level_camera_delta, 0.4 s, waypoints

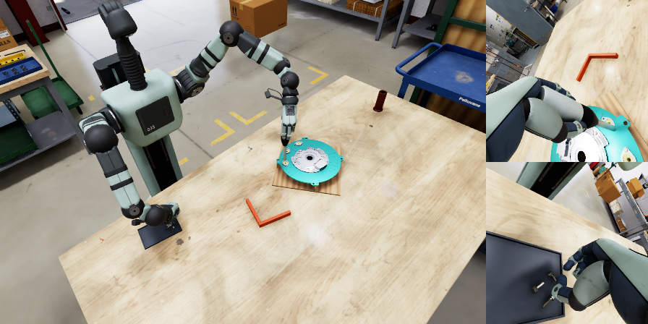R -339 961 635, 0 100 0, 11 0 99, 3, tips 15 28 91, 15 51 92, 5 36 62, -8 34 56. L 113 788 899, -4 100 -4, 2 4 100, 27, tips 12 -19 104, 20 -59 105, 4 -58 105, -9 -36 47. Base. Camera 983, -5 72 69, 100 7 0

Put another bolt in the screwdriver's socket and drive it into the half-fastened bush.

R500500500500500500501t500500499i501500500m500500500r500500500 L500504500500500500483t504468488i498515495m501514494 B500500500
